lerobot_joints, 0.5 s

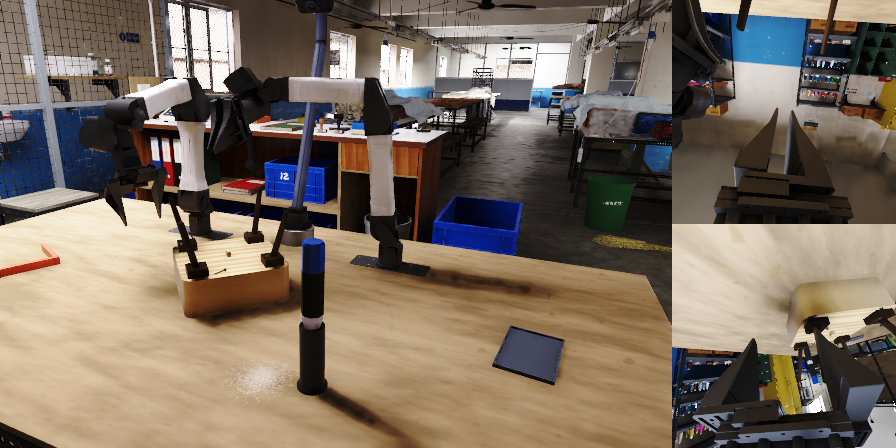R joints 4 -4 107 58 58 -50, 358 -216 901, 24 54 -80, -87 48 6, 74. L joints 78 5 84 38 157 29, 288 -52 1061, 96 -11 -24, 14 98 11, 16. Camera 1135 604 1220, -88 -37 -30, -39 92 2
{"right_j1.pos": 4.5, "right_j2.pos": -4.4, "right_j3.pos": 106.9, "right_j4.pos": 58.1, "right_j5.pos": 58.4, "right_j6.pos": -50.0, "right_grip.pos": 99, "left_j1.pos": 77.8, "left_j2.pos": 5.2, "left_j3.pos": 84.3, "left_j4.pos": 38.3, "left_j5.pos": 156.6, "left_j6.pos": 28.9, "left_grip.pos": 21}

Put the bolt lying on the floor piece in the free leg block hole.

{"right_j1.pos": 4.5, "right_j2.pos": -4.4, "right_j3.pos": 106.9, "right_j4.pos": 58.1, "right_j5.pos": 58.4, "right_j6.pos": -50.0, "right_grip.pos": 99, "left_j1.pos": 61.4, "left_j2.pos": 4.9, "left_j3.pos": 78.2, "left_j4.pos": 50.4, "left_j5.pos": 131.4, "left_j6.pos": 18.7, "left_grip.pos": 21}
